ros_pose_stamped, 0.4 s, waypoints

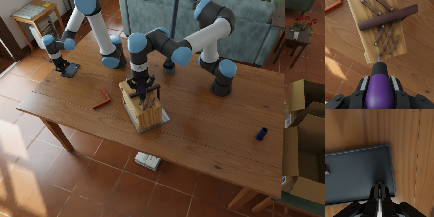R 318 -744 29, 0 0 -100, 100 -6 0, 2. L 554 33 367, 0 0 -100, -50 87 0, 35. Camera 1204 375 1169, -57 -20 -80, -34 94 0
right_pose: {position: {x: 0.3183, y: -0.7436, z: 0.0286}, orientation: {x: -0.727, y: -0.687, z: -0.001, w: 0.001}}
right_gripper: {position: 0.0019}
left_pose: {position: {x: 0.5540, y: 0.0333, z: 0.3672}, orientation: {x: 0.260, y: -0.966, z: 0.002, w: 0.000}}
left_gripper: {position: 0.0354}

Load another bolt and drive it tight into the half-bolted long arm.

right_pose: {position: {x: 0.3289, y: -0.7124, z: 0.0505}, orientation: {x: -0.720, y: -0.692, z: -0.029, w: 0.037}}
right_gripper: {position: 0.0000}
left_pose: {position: {x: 0.5515, y: 0.0256, z: 0.3895}, orientation: {x: 0.260, y: -0.966, z: 0.000, w: 0.001}}
left_gripper: {position: 0.0257}
